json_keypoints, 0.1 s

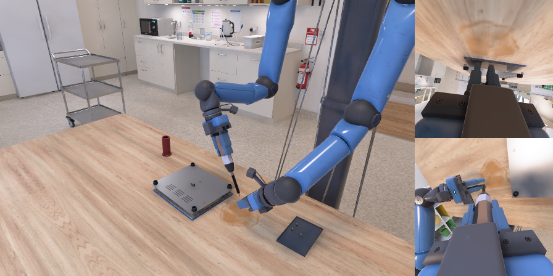R 449 -113 222, 1 50 -86, 0 -86 -50, 33. L 449 -11 60, 0 -73 -68, 100 0 0, 15. Base. Camera 1034 516 694, -56 -70 -44, -78 63 0
{"right": {"points": [448.1, -173.1, 325.9, 448.8, -89.9, 235.4, 448.7, -135.7, 208.8]}, "left": {"points": [448.3, 77.0, 141.8, 465.9, -10.9, 60.2, 431.3, -10.9, 60.1]}, "base": [0.0, 0.0, 0.000]}

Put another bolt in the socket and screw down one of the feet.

{"right": {"points": [445.9, -171.1, 330.2, 446.3, -95.4, 234.6, 446.1, -133.2, 214.3]}, "left": {"points": [446.0, 74.2, 143.2, 463.2, -13.2, 61.4, 433.7, -12.1, 59.4]}, "base": [0.0, -0.1, 0.000]}
